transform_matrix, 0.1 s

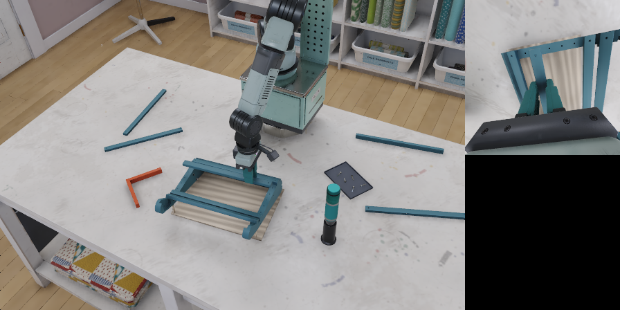R 434 104 141, 0 1 -100, 99 14 0, 18. Camera 1338 677 1272, -59 -41 -69, -51 85 -7
matrix: -0.140 0.990 0.001 0.434 0.990 0.140 0.014 0.104 0.013 0.003 -1.000 0.141; gripper: 0.018

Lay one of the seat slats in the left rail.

matrix: -0.140 0.990 0.001 0.434 0.990 0.140 0.012 0.104 0.012 0.003 -1.000 0.139; gripper: 0.000
